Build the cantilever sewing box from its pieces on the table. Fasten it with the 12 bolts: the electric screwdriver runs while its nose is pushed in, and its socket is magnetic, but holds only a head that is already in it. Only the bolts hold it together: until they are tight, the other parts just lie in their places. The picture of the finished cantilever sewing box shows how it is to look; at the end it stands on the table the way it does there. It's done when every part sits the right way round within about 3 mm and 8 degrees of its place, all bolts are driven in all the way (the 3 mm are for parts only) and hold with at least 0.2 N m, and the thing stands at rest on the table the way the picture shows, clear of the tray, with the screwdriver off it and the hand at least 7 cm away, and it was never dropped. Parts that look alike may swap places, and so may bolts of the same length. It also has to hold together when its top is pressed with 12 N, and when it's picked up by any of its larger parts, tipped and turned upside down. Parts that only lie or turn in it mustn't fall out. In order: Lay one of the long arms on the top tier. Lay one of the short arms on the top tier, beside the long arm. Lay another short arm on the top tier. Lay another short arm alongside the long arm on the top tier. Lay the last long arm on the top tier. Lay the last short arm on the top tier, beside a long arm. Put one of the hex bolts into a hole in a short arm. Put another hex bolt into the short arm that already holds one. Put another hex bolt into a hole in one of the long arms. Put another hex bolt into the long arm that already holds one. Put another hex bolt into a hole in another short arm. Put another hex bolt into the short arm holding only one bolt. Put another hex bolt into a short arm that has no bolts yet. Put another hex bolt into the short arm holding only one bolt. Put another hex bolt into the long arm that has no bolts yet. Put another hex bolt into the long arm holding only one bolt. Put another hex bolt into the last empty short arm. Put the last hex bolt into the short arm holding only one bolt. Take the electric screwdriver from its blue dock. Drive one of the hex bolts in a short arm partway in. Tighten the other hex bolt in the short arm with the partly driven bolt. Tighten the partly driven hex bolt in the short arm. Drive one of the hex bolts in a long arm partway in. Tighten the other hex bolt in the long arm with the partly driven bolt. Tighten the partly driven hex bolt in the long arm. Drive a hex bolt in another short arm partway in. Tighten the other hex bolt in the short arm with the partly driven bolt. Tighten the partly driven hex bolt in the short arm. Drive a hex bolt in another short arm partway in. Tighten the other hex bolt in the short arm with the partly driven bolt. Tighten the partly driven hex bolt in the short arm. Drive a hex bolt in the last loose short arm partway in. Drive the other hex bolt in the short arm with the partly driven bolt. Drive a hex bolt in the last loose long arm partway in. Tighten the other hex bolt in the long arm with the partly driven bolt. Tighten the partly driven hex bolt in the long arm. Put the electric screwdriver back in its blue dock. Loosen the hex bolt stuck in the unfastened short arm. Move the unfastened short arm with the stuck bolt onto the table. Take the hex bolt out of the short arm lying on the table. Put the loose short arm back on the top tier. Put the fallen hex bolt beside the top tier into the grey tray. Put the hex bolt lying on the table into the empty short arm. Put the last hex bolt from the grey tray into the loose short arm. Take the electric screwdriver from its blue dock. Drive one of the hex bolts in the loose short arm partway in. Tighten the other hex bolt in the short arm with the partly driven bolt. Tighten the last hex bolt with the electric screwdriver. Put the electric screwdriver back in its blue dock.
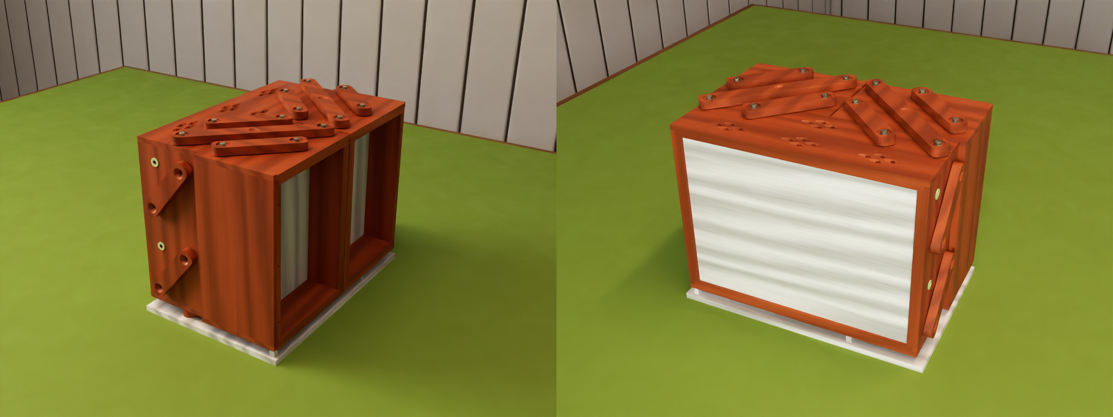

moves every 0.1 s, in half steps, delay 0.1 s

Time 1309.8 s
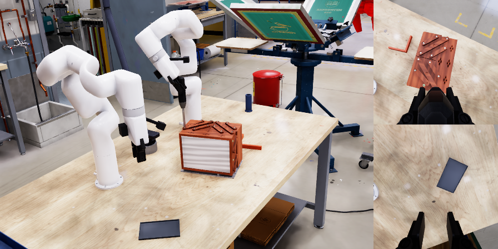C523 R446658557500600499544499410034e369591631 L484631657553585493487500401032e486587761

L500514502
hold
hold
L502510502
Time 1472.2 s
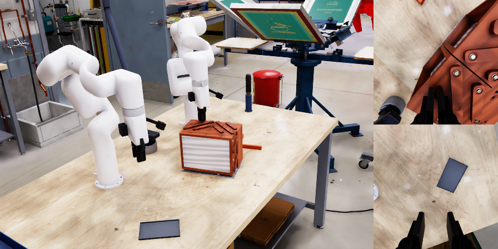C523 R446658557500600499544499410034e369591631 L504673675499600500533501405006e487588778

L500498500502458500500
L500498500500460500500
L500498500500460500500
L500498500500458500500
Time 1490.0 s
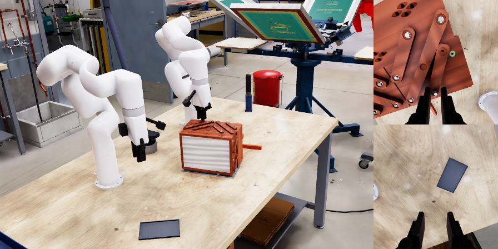C523 R446658557500600499544499410034e369591631 L504671676501600499431501573016e467592774

L502500500500540500500
L500500500500540500500
L500500500500540500500
L498500500502540500500
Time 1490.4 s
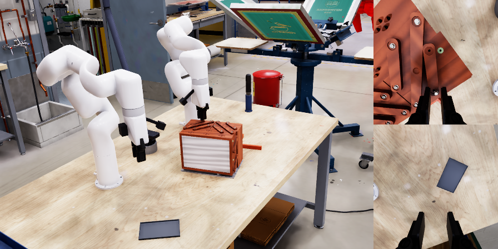C523 R446658557500600499544499410034e369591631 L504671676501600499455501589016e469591775

L500500500502540500500
L500500500500540500500
L500500500500540500500
L500500500500538500500
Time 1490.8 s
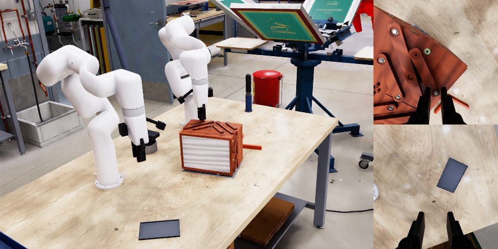C523 R446658557500600499544499410034e369591631 L504671676500600499482501598016e471590776

L498500498500540500500
L500500500500540502500
L500500500500540500500
L502498500500538500500
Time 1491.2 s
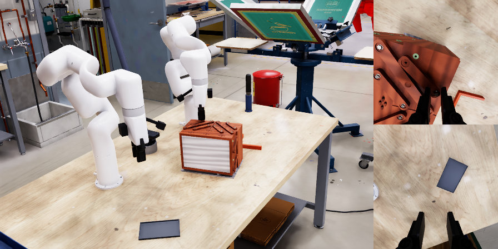C523 R446658557500600499544499410034e369591631 L504671676500600499511501599016e474590776

L500498500500538500500
L500500500500538500500
L498500500500540500500
L500502500500540500500
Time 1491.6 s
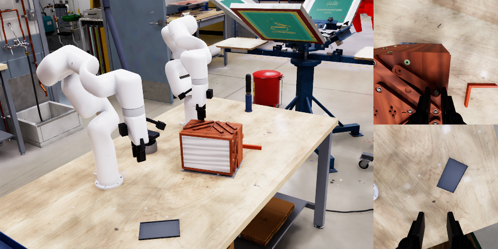C523 R446658557500600499544499410034e369591631 L504671676500600499538501593016e475589777

L500500500500540500500
L500500500500540500500
L502500500500540500500
L500500500500540500500
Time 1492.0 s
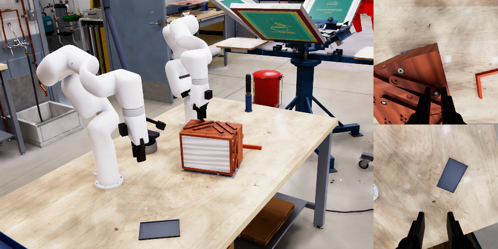C523 R446658557500600499544499410034e369591631 L504671676500600499562501578016e477589777

L500500500500540500500
L500500500500540500500
L500500500502540500500
L500500500500540500500
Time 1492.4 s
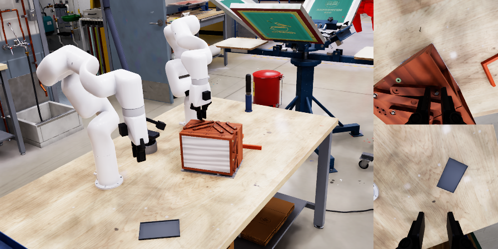C523 R446658557500600499544499410034e369591631 L505671676499600499582501557016e478589777

L498500500500540500500
L500500500500538500500
L500500500500540500500
L500500500500540500500
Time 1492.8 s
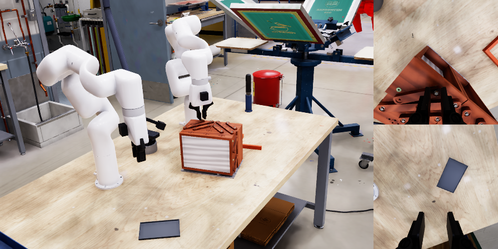C523 R446658557500600499544499410034e369591631 L504671675499600500595501532016e480589778

L500500500500540500500
L500500500500540500500
L500500500500540500500
L500500500500540500500
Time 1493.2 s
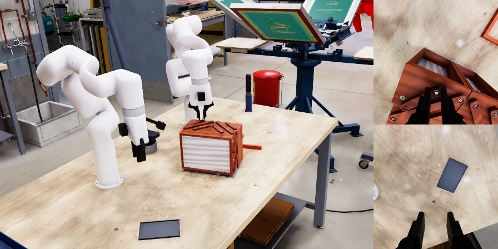C523 R446658557500600499544499410034e369591631 L504671675499600499600501503016e481588778

L500500500500538500500
L500500500500540500500
L500500500502540500500
L500500500502540500500
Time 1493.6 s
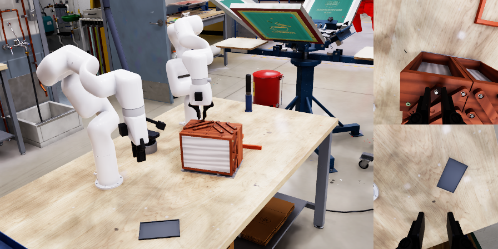C523 R446658557500600499544499410034e369591631 L504671675499600500597501475016e483588778

L500500500500538500500
L500500500498532500500
L500500500500524500500
L498500500500514500500
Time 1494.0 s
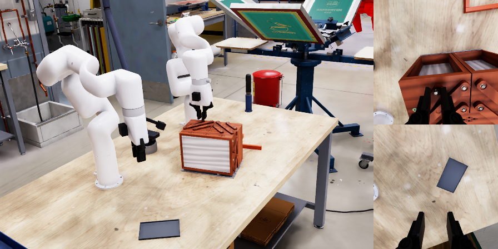C523 R446658557500600499544499410034e369591631 L504671675499600500587500452016e484588778

L500500500500506500500
hold
hold
hold
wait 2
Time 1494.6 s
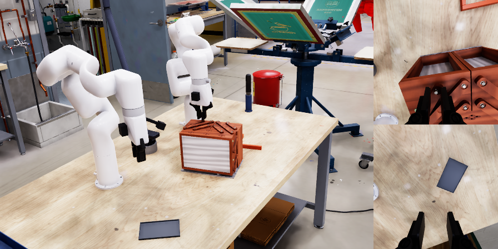C523 R446658557500600499544499410034e369591631 L504671675499600500585500448016e484588779

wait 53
L500500500500504500500
L500500500500512500500
L500500500500520500500
L500502500500528500500
L500502500500536500500
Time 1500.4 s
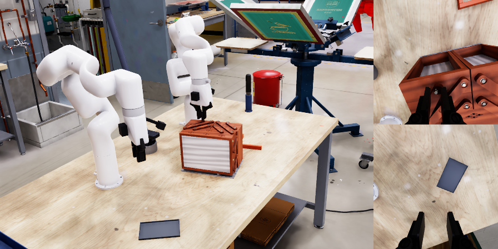C523 R446658557500600499544499410034e369591631 L504671675499600500581500442016e485588779

L500502500500540500500
L500500500500538500500
L500502500500538500500
L500502500500538500500
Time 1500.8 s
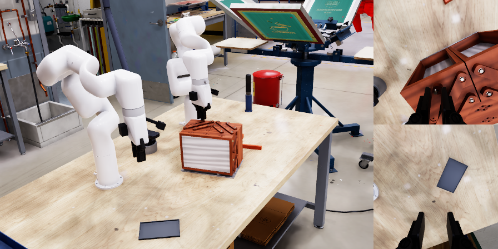C523 R446658557500600499544499410034e369591631 L504671675500600500563500423016e486588779

L500502500500538500500
L500500500500538500500
L498500500502540500500
L502500500502538500500
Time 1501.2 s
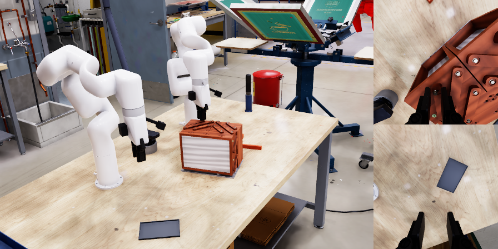C523 R446658557500600499544499410034e369591631 L504672675499600500540500408016e487588779

L502500500500538500500
L500500500500538500500
L498502500500540500500
L500502500500538500500
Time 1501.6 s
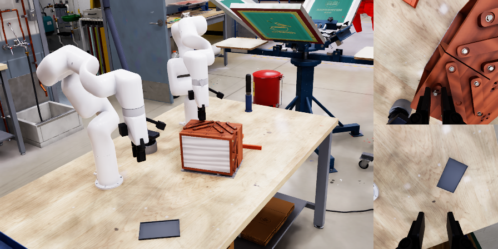C523 R446658557500600499544499410034e369591631 L504672675500600501513501401016e488588779

L500502500500538500500
L500500500500538500500
L500500500500538500500
L500500500500538500500
